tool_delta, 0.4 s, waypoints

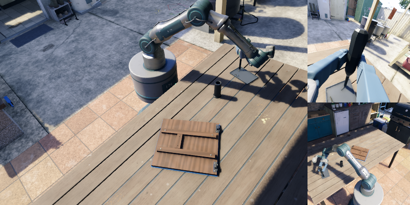R 429 849 1187, 2 36 93, 100 0 -2, 29. Base. Camera 1770, -11 72 69, 99 15 0

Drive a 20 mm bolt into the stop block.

R496499501500500500471
